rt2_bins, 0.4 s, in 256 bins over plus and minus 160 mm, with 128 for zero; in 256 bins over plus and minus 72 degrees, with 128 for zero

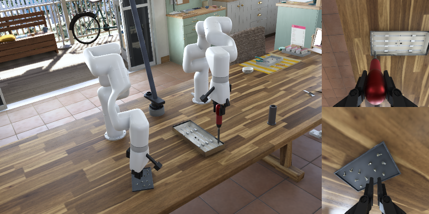R 509 -422 56, -14 -8 -99, 51 -86 0, 8. L 550 27 237, -2 -1 -100, -100 7 2, 35. Camera 1476 -857 920, -76 46 -46, 55 83 -8

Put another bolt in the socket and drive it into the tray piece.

0 128 128 127 128 128 128 229 128 129 116 128 128 128 255
